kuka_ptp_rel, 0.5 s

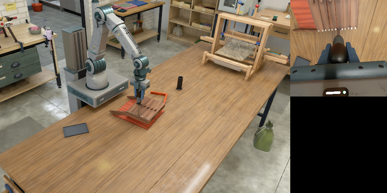R joints 9 12 8 120 -5 47 -96, 461 -24 988, 1 -4 -100, 99 14 1, 34. Torso joints 507. Base. Camera 1274 -1060 1863, -50 67 -55, 78 62 4

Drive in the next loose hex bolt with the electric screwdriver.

PTP_REL {A1 -0.02, A2 0.15, A3 -0.01, A4 0.06, A5 -0.04, A6 -0.20, A7 0.06}
GRIP(24.3)
